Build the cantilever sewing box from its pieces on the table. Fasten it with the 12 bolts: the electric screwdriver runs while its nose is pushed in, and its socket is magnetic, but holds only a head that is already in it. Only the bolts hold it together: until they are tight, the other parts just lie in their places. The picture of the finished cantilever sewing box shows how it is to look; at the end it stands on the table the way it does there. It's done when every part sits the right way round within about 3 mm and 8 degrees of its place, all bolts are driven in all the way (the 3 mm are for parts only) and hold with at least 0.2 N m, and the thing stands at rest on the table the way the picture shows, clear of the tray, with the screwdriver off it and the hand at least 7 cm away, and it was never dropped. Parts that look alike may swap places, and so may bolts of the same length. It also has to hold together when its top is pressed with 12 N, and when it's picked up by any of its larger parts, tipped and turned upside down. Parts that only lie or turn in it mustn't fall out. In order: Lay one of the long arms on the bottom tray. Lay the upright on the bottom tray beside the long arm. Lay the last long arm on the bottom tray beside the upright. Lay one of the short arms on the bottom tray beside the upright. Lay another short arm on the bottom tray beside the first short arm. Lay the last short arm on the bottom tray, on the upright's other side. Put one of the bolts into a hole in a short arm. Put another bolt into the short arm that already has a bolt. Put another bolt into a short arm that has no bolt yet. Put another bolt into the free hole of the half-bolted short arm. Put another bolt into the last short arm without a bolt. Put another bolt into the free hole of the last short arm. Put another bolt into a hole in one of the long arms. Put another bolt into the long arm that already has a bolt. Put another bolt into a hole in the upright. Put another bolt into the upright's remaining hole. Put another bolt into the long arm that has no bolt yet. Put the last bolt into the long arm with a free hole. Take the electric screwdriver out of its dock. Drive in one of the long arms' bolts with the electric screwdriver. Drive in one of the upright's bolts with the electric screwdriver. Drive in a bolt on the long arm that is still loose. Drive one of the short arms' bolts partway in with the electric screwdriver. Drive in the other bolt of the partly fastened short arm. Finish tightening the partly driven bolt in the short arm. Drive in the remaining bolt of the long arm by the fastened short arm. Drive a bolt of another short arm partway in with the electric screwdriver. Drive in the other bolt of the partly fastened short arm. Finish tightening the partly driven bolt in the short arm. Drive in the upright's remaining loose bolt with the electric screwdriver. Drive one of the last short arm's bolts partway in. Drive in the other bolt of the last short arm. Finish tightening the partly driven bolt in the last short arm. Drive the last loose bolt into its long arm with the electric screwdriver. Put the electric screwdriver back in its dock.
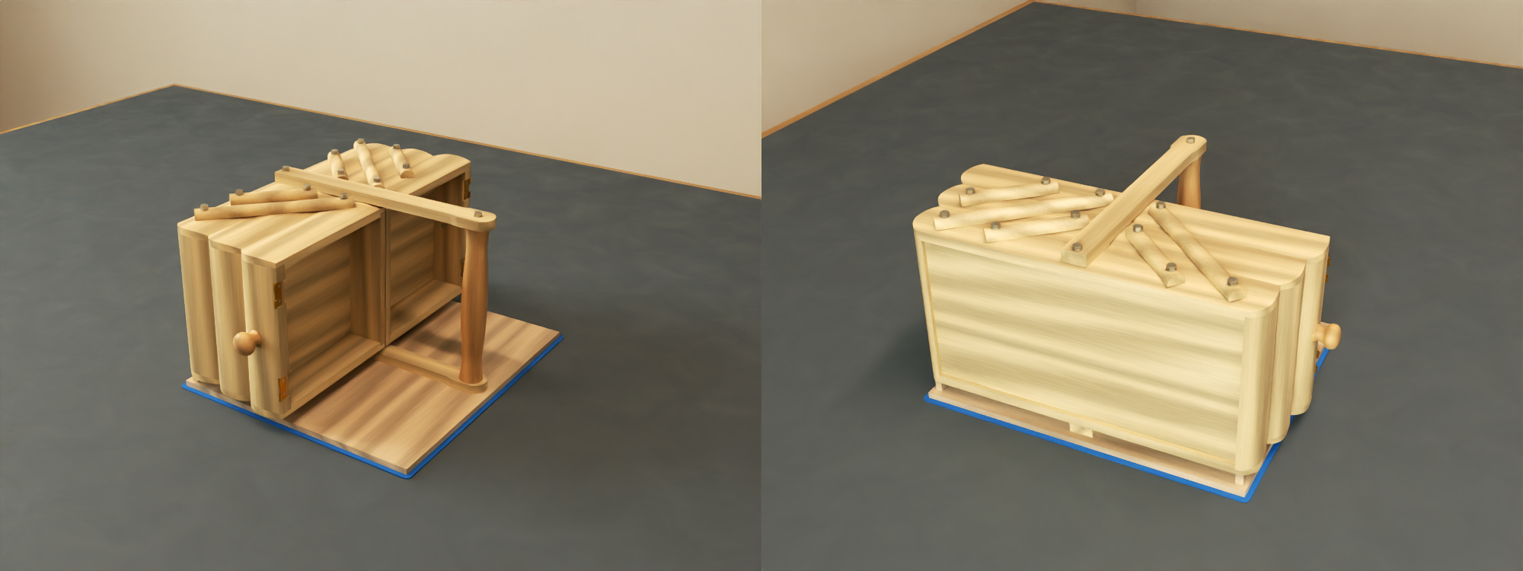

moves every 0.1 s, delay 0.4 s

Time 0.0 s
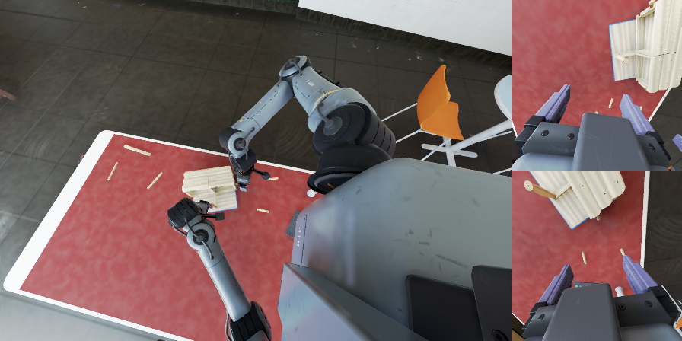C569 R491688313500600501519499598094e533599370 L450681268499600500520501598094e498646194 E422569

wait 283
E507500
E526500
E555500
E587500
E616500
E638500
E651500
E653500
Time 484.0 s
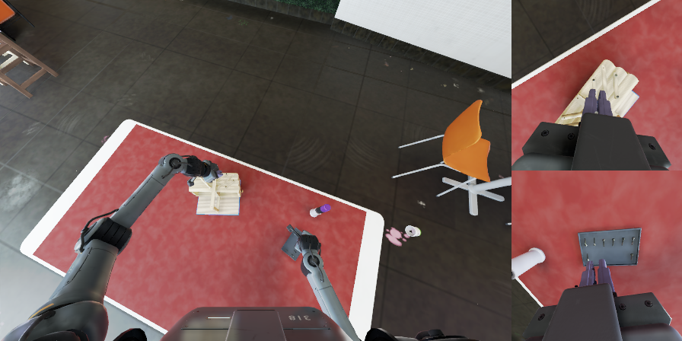C569 R559744248510599501447506416010e568642171 L451710326531593521549504413006e396626247 E500569

L499501500
hold
R500500500
hold
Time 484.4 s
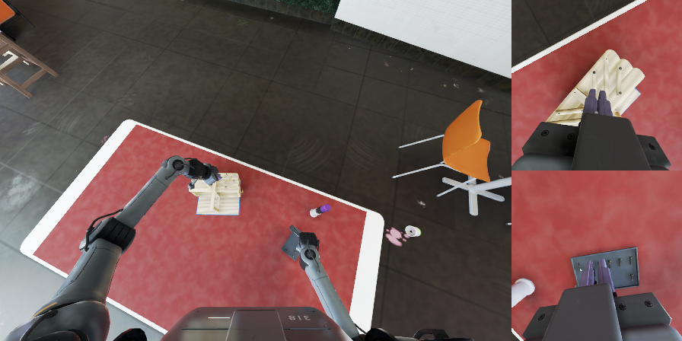C569 R564752242516598486441498419010e569645177 L449715324527594519553502415006e398627247 E500569

hold
L500500500
hold
hold
hold
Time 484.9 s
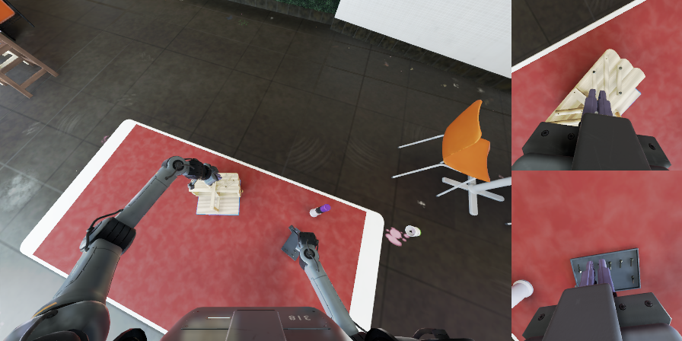C569 R564753242516598486441498419010e569645178 L449715324527594519553502415006e398627247 E500569

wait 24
R500501500 L500501500
R499503499500501500500 L500502500
R499505499500502500500 L500503500
R499506499500503500500 L499503500
R499506500 L499503500
R499506499500501500500 L500503500
R500506499500501500500 L501504500
R500506499500502500500 L500504500
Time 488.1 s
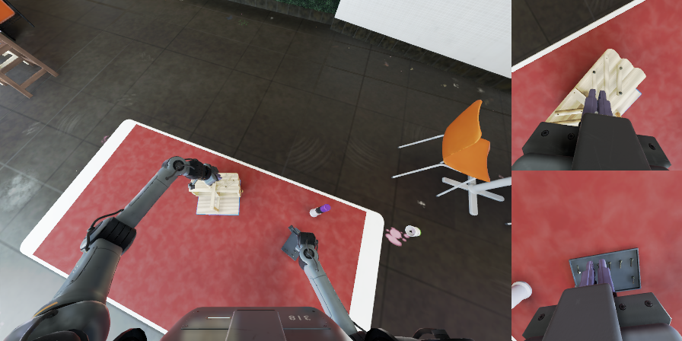C569 R563754242516598486440498420010e568645179 L449716324527594519552502415006e398628247 E500569

R499506499 L500503500
R499505500 L500503500
R500504500 L501503500
hold
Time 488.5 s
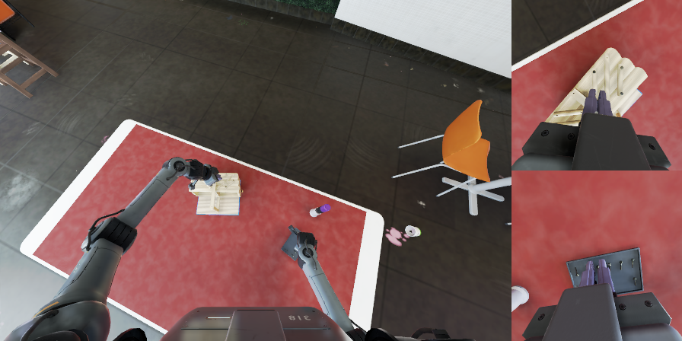C569 R563757242516598485438498422010e566646180 L449718324527594519552502415006e398628247 E500569

hold
hold
hold
hold
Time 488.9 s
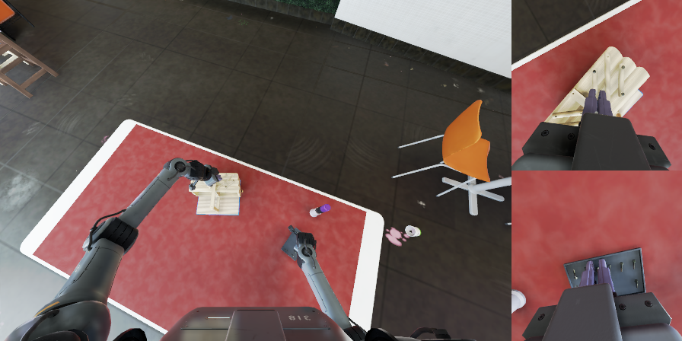C569 R563759241516598485437498423010e565646181 L449719324527594519552502415006e399628247 E500569

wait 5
L500501500
L500503500
L500504500
L500503500
hold
hold
hold
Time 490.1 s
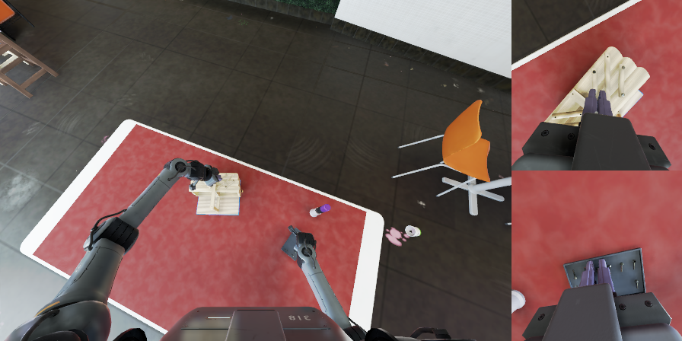C569 R563759241516598485437498423010e565646181 L449720324527594519552502415006e399628247 E500569

hold
hold
hold
hold
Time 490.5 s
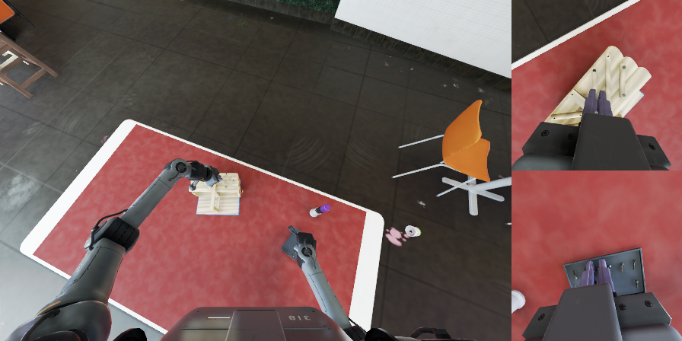C569 R563759241516598485437498423010e565646181 L449721324527594519552502415006e400629247 E500569

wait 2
R500501500
R500502500 L500501500
R500503500 L500502500
R500503500 L500502500
R500503500 L500502500
R500503500 L500502500
R500503500 L500503499
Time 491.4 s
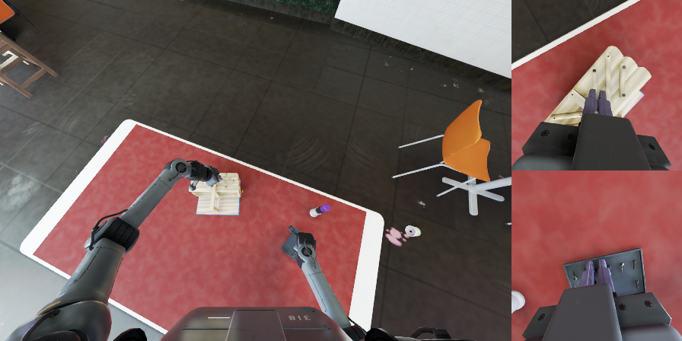C569 R563760241516598485437498423010e564646182 L449721324527594519553502415006e400629247 E500569

L500503499
L500503500
R500502499 L500502501
L499503500
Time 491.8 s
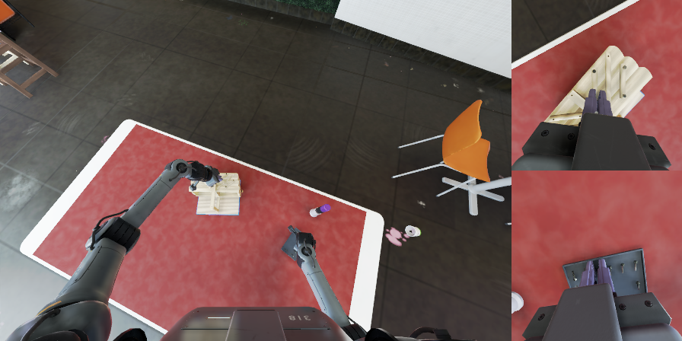C569 R563761242516598485437498423010e564647182 L449722324527594519552502415006e400629248 E500569

hold
L499502499
hold
hold
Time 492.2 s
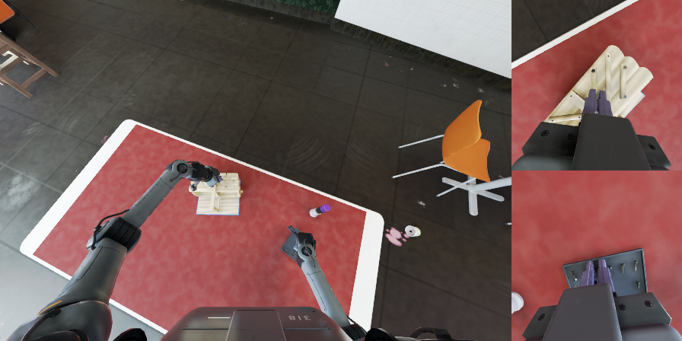C569 R563761242516598485437498423010e564647182 L449722324527594519552502415006e400629248 E500569

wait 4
Re454500506 Le503503498
hold
R497502497499501500500
hold
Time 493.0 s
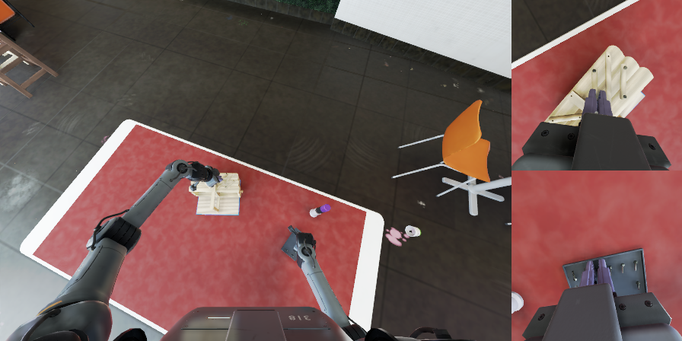C569 R563761241516598485437498423010e564647182 L449722324527594519552502415006e400629248 E500569

hold
hold
hold
hold
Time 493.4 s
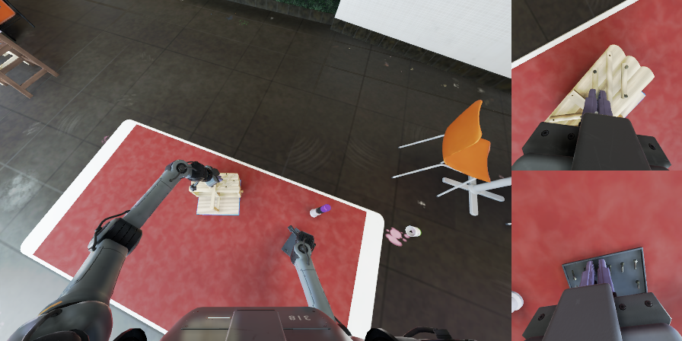C568 R563761242515598485436498423009e552646183 L449722324527594519553502415006e401630247 E500569

R502502499500500500497 L501502498499500499515
L501502498499500499507
R502502499500500500497 L501502498500500500500
R501502498499500500497
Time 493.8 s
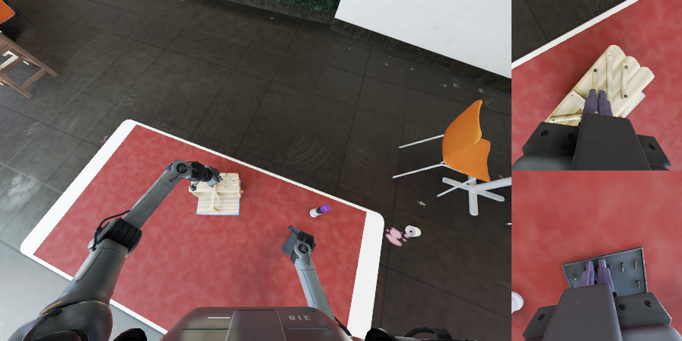C568 R563761242515598485436498423010e552646183 L448722324527594519553502415006e401630247 E500569

hold
hold
R501502498500500499500
hold
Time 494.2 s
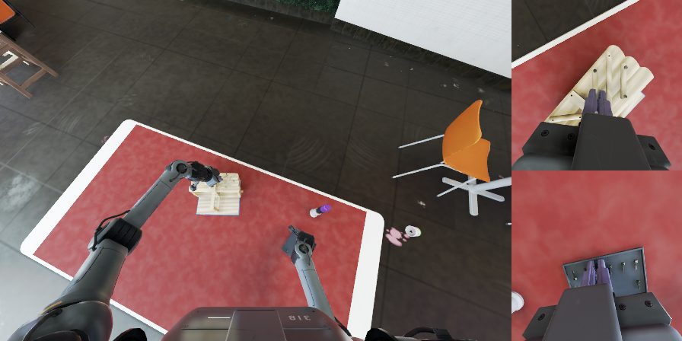C568 R563761242515598486436498423006e552646183 L449722324527594519553502415006e401630247 E500569

hold
hold
L500500500
hold
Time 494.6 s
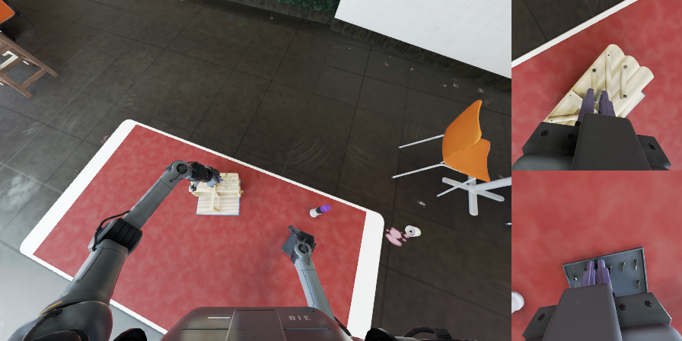C569 R563761242515598486436499423006e552646183 L449723324527594519553502415013e401630247 E500569

hold
hold
hold
R501502498499500500504
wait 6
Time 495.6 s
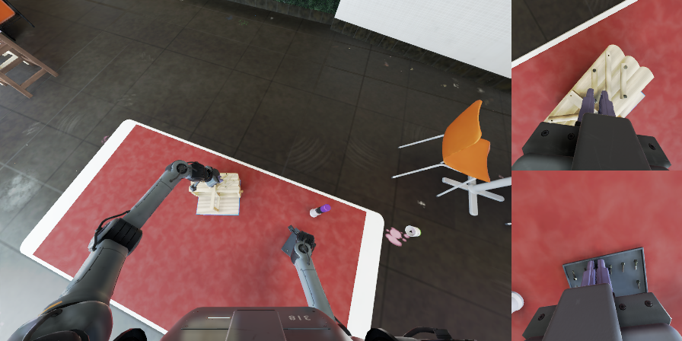C568 R563761242515598485436498423006e552646183 L449723324527594519553502415013e401630247 E500569

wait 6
R502500499
R502496500
R501490501
R500485501
R500486500
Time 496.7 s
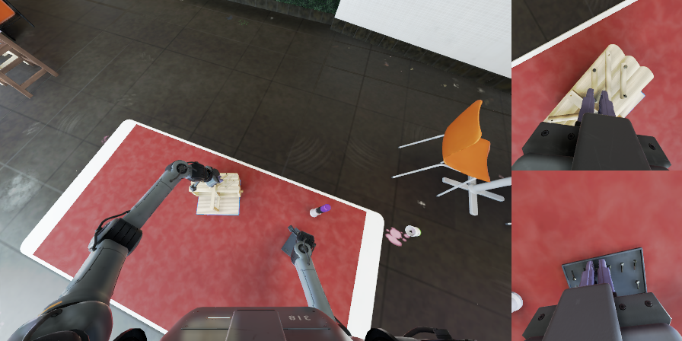C569 R563761242515598485436498423010e552646183 L449723324527594519553502415013e401630247 E500569

R500490500
R499494500
hold
hold
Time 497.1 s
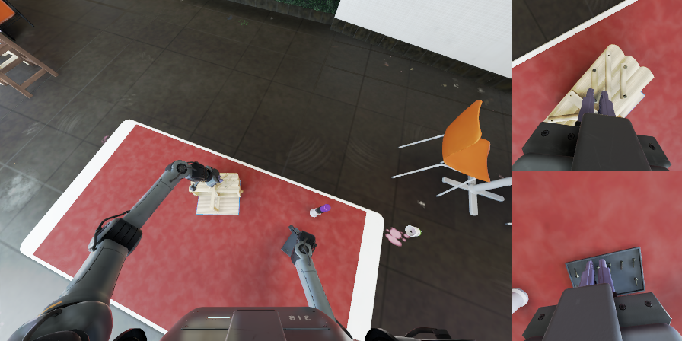C569 R563757242515598485436498423010e553646181 L449723324527594519553502415013e401630247 E500569

hold
hold
hold
hold
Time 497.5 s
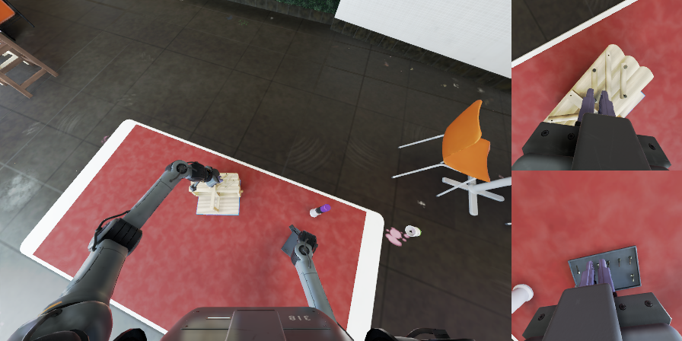C569 R563754242515598485436498423010e554645179 L449723324527594519553502415013e401630247 E500569

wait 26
R502501501
R504503502
R505503502
R504503502
R504503503
R504503503
R504503503
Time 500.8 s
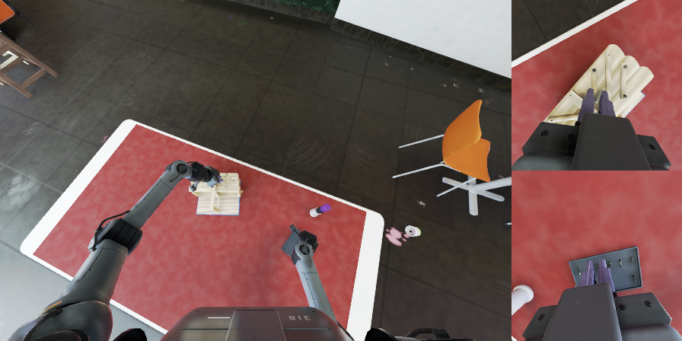C569 R564754242515598485436498423010e554645180 L449723324527594519553502415013e401630247 E500569

R503504503500499500500
R503504503
R504504502
R504503502
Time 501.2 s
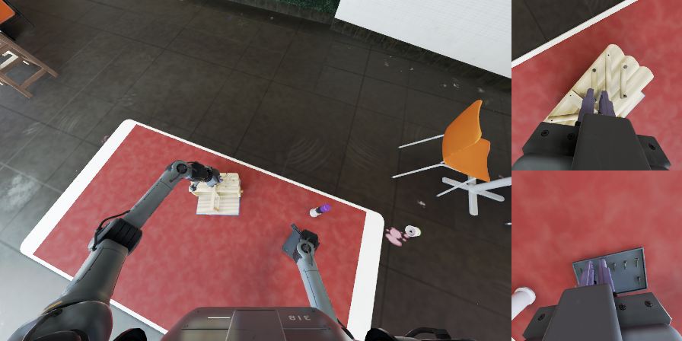C569 R566756243515598485436498423010e554646181 L449723324527594519553502415013e401630247 E500569

R503504503
R502505502
R500504500
hold
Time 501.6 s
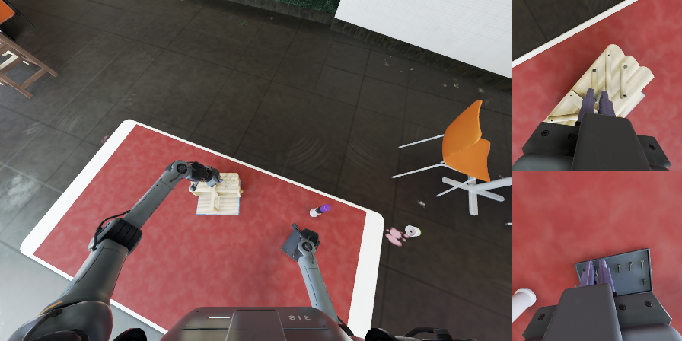C569 R567758244515598485437498422010e554647183 L449723324527594519553502415013e401630247 E500569

R500500500
hold
hold
hold
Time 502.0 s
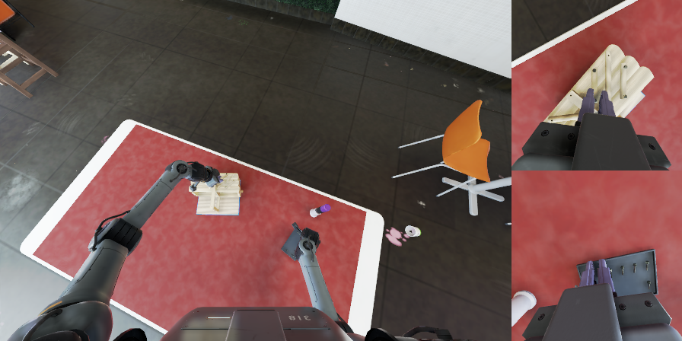C569 R568759245515598485437498422010e554647185 L449723324527594519553502415013e401630247 E500569

hold
hold
hold
hold
R500501501
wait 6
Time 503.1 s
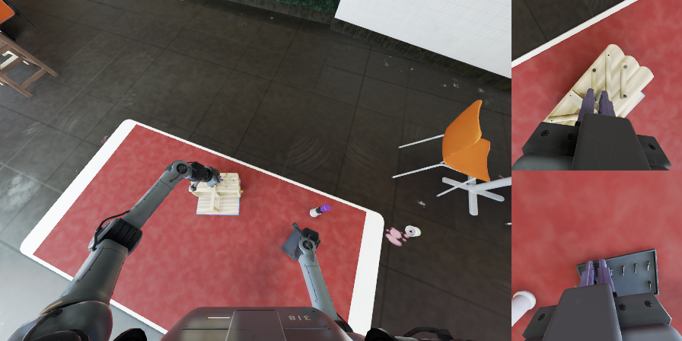C569 R568760245515598485437498422010e554647185 L449723324527594519553502415013e401630247 E500569

hold
hold
hold
R499500500
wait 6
Re492500502
hold
R499500501
hold
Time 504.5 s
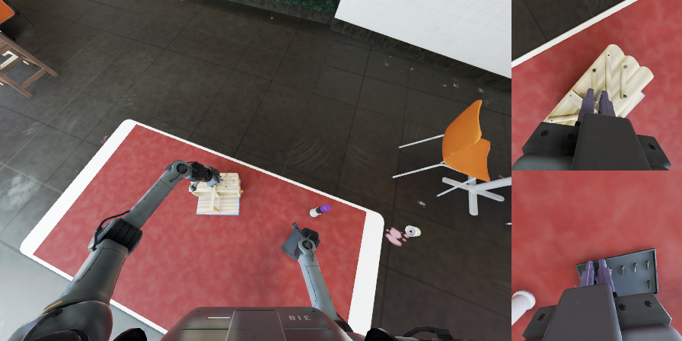C569 R568760245515598485437498422010e554647185 L449723324527594519553502415013e401630247 E500569

R500501500
hold
R500501500
R500501500
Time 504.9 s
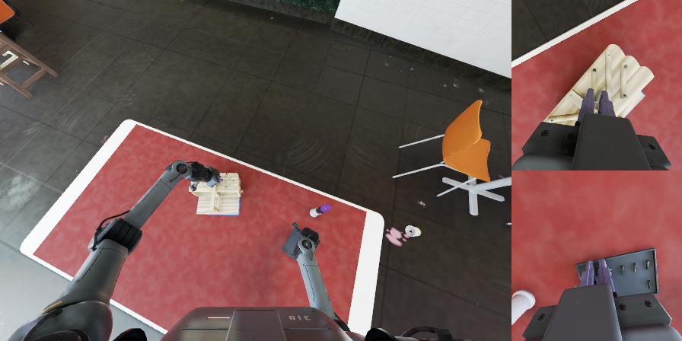C569 R568759245515598485437498422010e552647186 L449723324527594519553502415013e401630247 E500569

R500501500
R500501500
R500501501
hold
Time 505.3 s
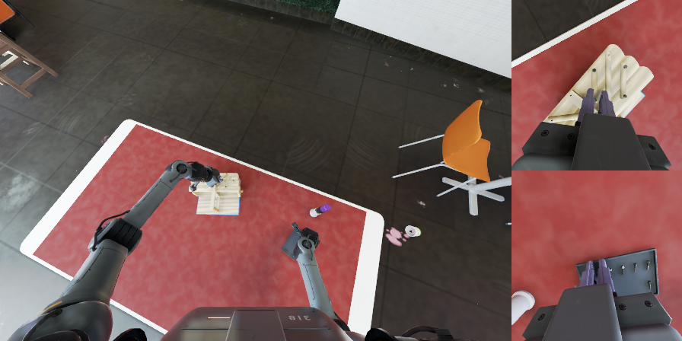C569 R568760245515598485437498422010e552647186 L449723324527594519553502415013e401630247 E500569

R500501500
hold
hold
hold
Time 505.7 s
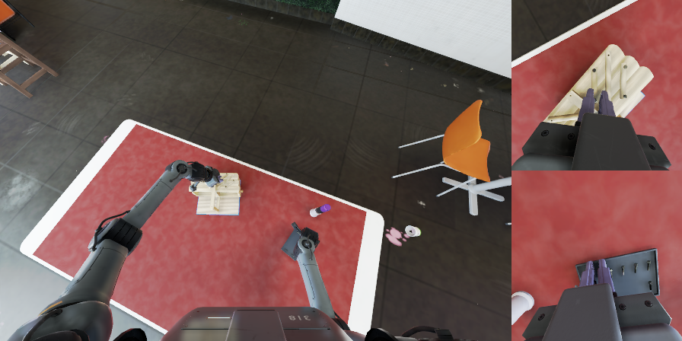C569 R568760246515598485437498422010e551647187 L449723324527594519553502415013e401630247 E500569

Re481498506
hold
hold
R501500499500500499500
R501500500500500499496
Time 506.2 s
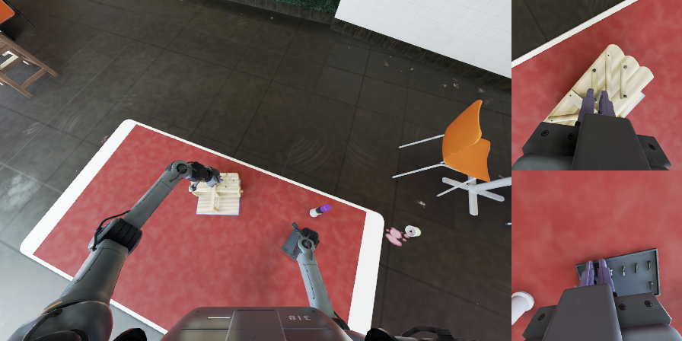C569 R568761245515598485437498422010e551647187 L449723324527594519553502415013e401630247 E500569

hold
hold
hold
R500500500500500500497
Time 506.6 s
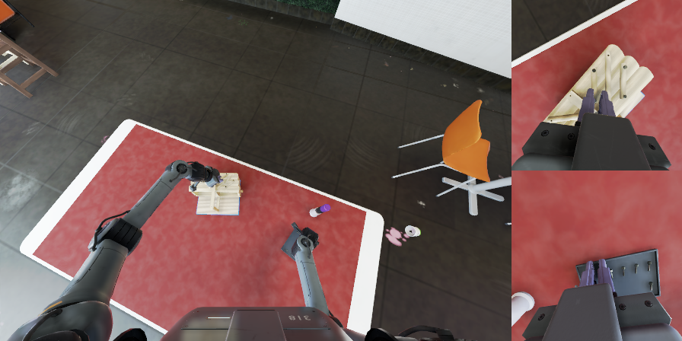C569 R568761245516598485437498422010e547647188 L449723324527594519553502415013e401630247 E500569

hold
hold
hold
hold
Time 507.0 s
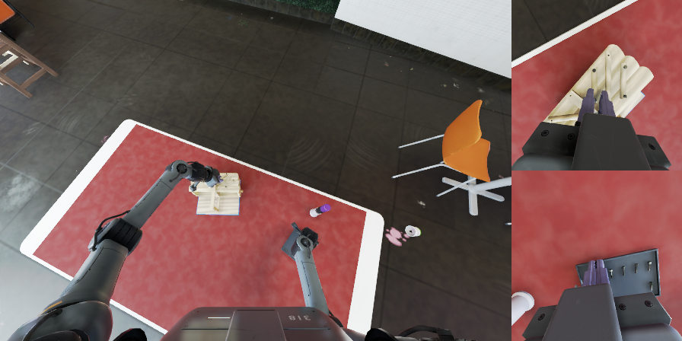C569 R568761245516598485437499422001e547647188 L449723324527594519553502415013e401630247 E500569

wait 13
R499497500501500500500 L500498500
R498490501502499501500 L501493500500501500500
R496482504506498501500e504494477 L503487499501502499500
R492473511513496502500e508490464 L506482498504503497500
R486467518519494503500e505485459 L510477495506505495500
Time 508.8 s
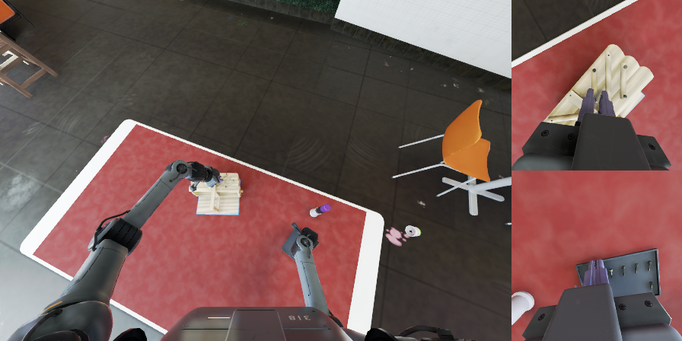C569 R568761246516598485437499422002e547647188 L449723324527594519553502415013e401630247 E500569

R480466527523492504500e506484462 L515473492508508493500
R475466534525491504500e504486470 L519470492510510492500
R474466535523491505500 L522470491511511491500
R473466534521491505500 L523470490512512491500
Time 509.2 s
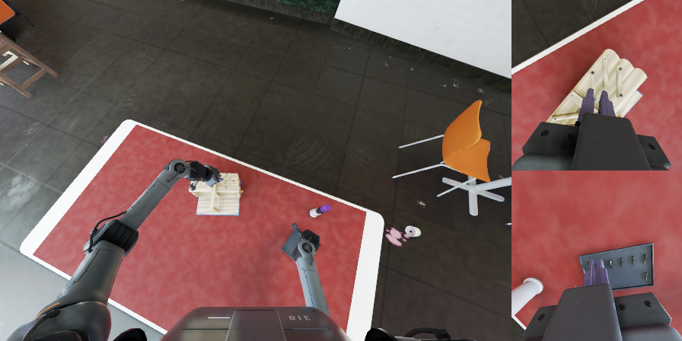C568 R566753248514599496440506420002e548644179 L450717323530593521550503414013e398629245 E500569

R473466534520491505500 L525471489513512490500
R471466533518491504500e502495492 L526471488512512490500
R470466530516491504500 L525471489512511490500
R470465531514491504500 L524471491512511490500
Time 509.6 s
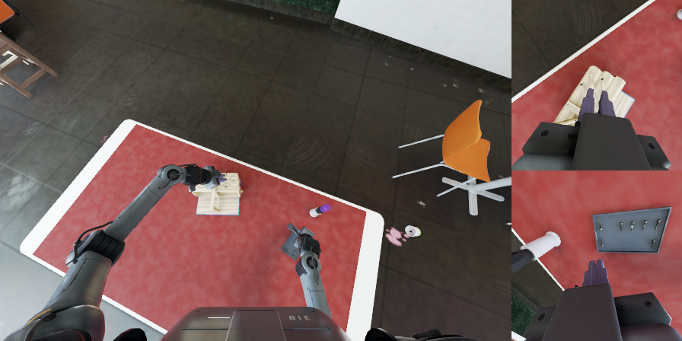C569 R555737261506595530449529419002e549638166 L458705320543586528538511408013e391628238 E500569

R471465531512491504500 L523473488512512490500
R473465531510490503500 L523472487512512491500
R473465529509489503500 L522470487512511491500
R473465527508489503500e507508511 L523469488512511490500
